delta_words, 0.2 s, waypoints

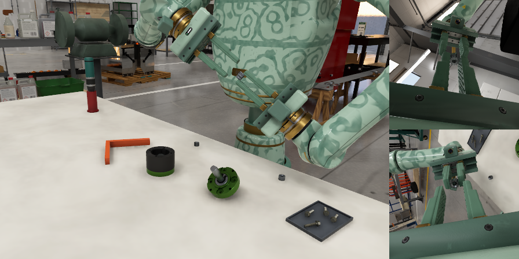R 74 86 673, 74 58 -34, -61 79 0, 28. L 111 114 658, -74 -57 35, -61 79 1, 14. Base. Camera 367, 1 33 94, 100 -3 0

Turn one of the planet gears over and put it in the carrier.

R right 11 down 7 near 5 tipright 1 L close 14
